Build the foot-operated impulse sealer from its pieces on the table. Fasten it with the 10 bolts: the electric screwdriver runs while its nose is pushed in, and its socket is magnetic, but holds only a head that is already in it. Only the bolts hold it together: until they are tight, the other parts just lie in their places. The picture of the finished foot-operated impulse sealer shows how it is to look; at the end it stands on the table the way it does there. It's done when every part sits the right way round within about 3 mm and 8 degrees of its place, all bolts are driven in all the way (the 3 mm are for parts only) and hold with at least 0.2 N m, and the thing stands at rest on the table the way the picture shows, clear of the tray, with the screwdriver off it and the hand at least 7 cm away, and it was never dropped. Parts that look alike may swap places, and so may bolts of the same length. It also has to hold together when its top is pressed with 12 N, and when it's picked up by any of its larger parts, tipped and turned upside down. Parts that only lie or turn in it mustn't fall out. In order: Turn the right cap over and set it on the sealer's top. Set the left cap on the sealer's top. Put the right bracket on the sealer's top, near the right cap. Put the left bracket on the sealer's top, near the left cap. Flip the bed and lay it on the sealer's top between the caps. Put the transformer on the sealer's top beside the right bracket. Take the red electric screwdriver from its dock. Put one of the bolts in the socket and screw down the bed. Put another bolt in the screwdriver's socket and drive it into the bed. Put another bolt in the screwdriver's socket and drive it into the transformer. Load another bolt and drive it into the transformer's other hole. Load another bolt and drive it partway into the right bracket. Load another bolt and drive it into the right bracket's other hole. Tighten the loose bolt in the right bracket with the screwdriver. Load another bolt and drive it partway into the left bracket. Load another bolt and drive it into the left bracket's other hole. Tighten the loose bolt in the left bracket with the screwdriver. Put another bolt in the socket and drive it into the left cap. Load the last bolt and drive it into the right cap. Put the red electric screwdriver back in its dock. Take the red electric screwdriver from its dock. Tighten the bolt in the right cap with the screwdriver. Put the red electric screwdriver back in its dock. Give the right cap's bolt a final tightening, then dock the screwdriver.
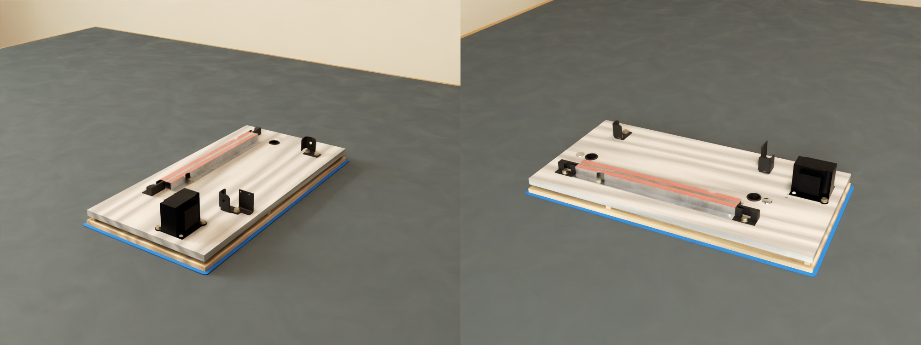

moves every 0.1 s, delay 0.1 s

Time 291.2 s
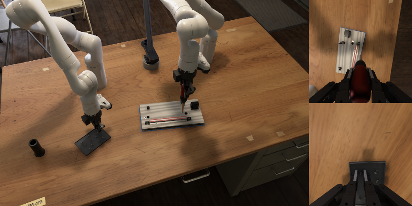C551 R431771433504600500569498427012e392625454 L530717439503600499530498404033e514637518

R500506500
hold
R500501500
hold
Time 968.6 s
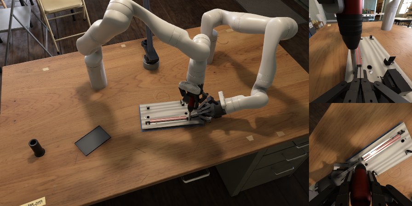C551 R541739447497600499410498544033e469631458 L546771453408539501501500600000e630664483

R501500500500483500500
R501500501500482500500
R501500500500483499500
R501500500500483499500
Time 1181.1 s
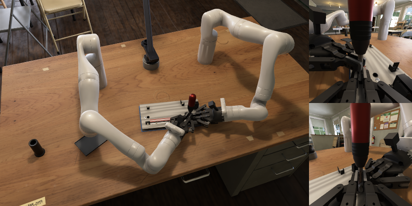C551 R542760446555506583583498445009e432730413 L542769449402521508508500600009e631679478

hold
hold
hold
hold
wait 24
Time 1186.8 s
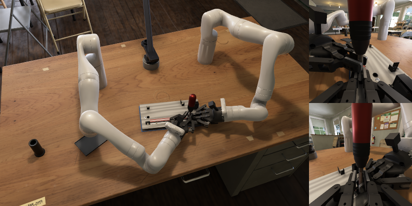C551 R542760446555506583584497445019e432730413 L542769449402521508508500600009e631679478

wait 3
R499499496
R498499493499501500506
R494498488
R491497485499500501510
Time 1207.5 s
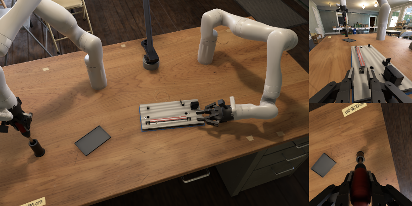C551 R364728405497600498400498502032e389614474 L552766449403521508508500600031e635677481

R501529500
R500522500
R500516500
R500510500
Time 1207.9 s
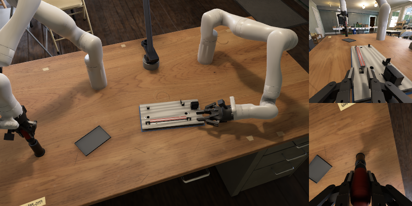C551 R364739405497600498400497502032e387618469 L552766449403521508508500600031e635677481

R500507500
R500504500
hold
hold
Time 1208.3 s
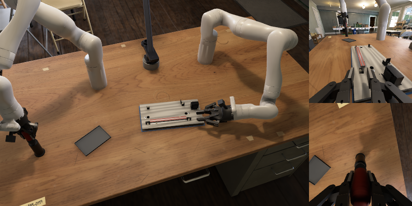C551 R364742406498600498400498502032e386619468 L552766449403521508508500600031e635677481

R500500499
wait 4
R500501499499500500528
hold
hold
hold
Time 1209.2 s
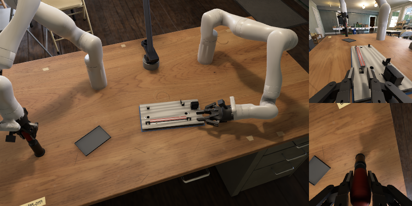C551 R364742405497600498400497502047e386618468 L552766449403521508508500600031e635677481

hold
hold
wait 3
R500499500
R500495500
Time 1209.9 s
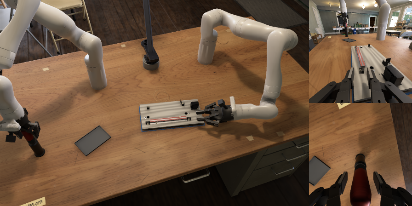C551 R364743405497600497400498502060e386618468 L552766449403521508508500600031e635677481

R500488500
R501480499
R500472500
R500466500e504493512
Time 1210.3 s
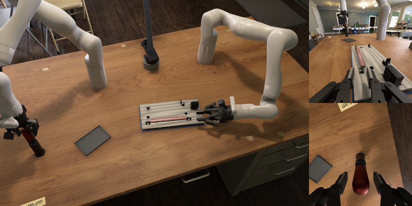C551 R364736405497600497400497502060e387617470 L552766449403521508508500600031e635677481

R500466500
R500471500
R500479500
R500487500
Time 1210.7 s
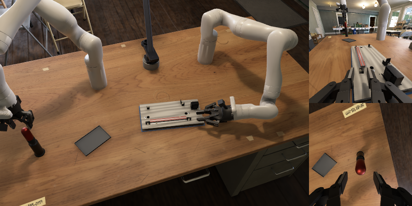C551 R364723405497600497400497502060e390614475 L552766449403521508508500600031e635677481

R500494500
hold
hold
hold
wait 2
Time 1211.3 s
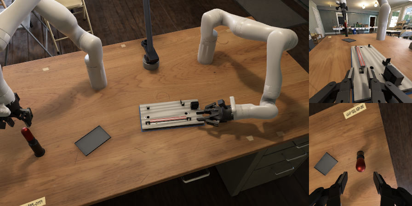C551 R364720405497600497400498502060e390613475 L552766449403521508508500600031e635677481

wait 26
R501499500 L500500500500499500520
R506497501500502500500 L501499501500499498500
R513494503500504500500 L502499502500499497500
R523493506500506500500 L503499503500499496500
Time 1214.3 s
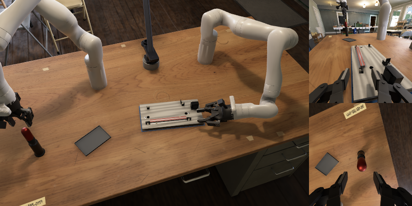C551 R366719406498600497400498504060e391613476 L552766449403523507507500600050e635676481

R532494508500508500500 L503500505500499495500
R543496511500510500500 L502498503500500495500
R548499514500512500500 L501498502500500497500
R550503515500513500500
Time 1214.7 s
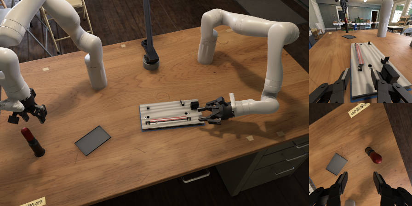C551 R381717410497600498401498517060e398609480 L553766451404529506506500600051e634670483

R549505515500512500500
R549507515500512500500 L500500500500500499500
R549507513500512500460
R548509512500512500460
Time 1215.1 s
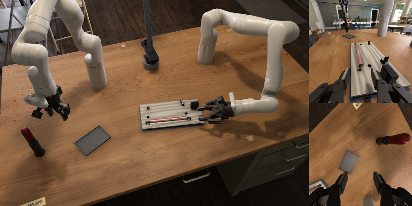C551 R402720416497600498406498535060e408606486 L553765451405530506506500600051e634669483

R548510512500511500460
R549510513500511500460e520498504
R549510513500512499480e525498503
R549510513500512499500e527499503
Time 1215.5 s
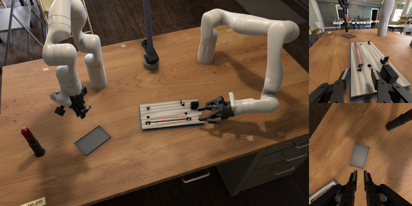C551 R424724421496600499414497551015e416604488 L553765451405530506506500600051e634668483

R549510513500512500500e527500502
R550510513500512500500e528501502
R550511513500512500500e529502501
R549513514500511500500e531503501
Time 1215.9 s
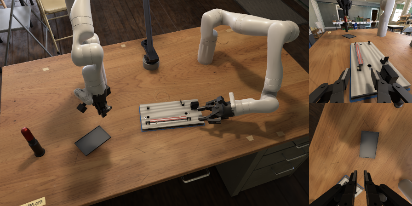C551 R445729426497600499425498566015e427604489 L553765451405530506506500600051e634668483

R548513514500511500500
R548513513500512500500
R549513512500512499500e526506497
R549513512500511499500
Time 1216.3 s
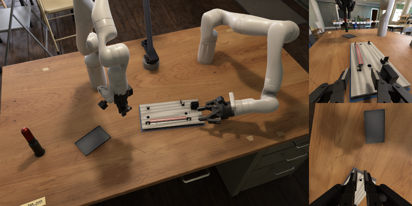C551 R466734431496600500438498578015e439606488 L553765451405530506506500600051e634669483

R548513512500512500500
R549513513500512500500
R549513513500512500500
R548513512500512499500
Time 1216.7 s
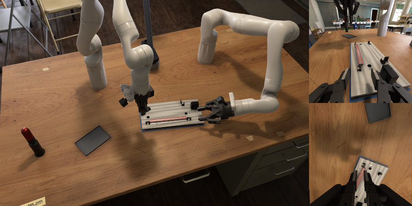C551 R487740437497600501453498588015e452609487 L553765451405530506506500600051e634669483

R547516512500512499500
R547517512500512500500
R546518513500512500500
R546517512500512499500
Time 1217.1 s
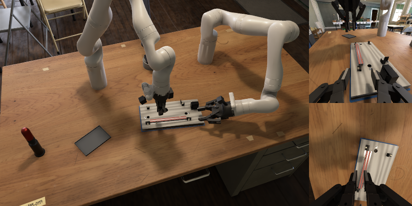C551 R508747442497600502470498595015e466615486 L553765451405530506506500600051e634668483

R545518512500511499500
R545518512500511500500
R542519511500511500500
R538519510499510499500
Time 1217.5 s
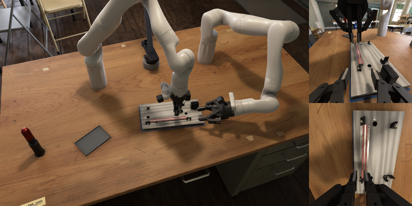C551 R527754447497600502487497599015e481624488 L553765451405530506506500600051e634668483

R532518508499509499500
R525515507500507499500
R517512503500505499500
R510509503500503500500
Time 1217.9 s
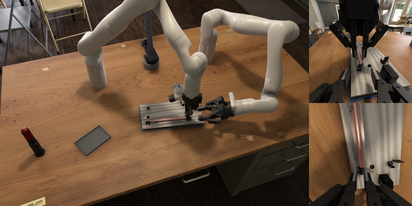C551 R540762450497600502499498600015e492633490 L553765451405530506506500600051e634668483

R505506502
R502503501
hold
R500500500
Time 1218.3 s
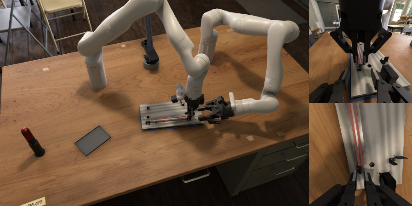C551 R542764450497600502501498600015e495635490 L553765451405530506506500600051e634668483

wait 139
R500501500
R500502500
R500504500
R499506500
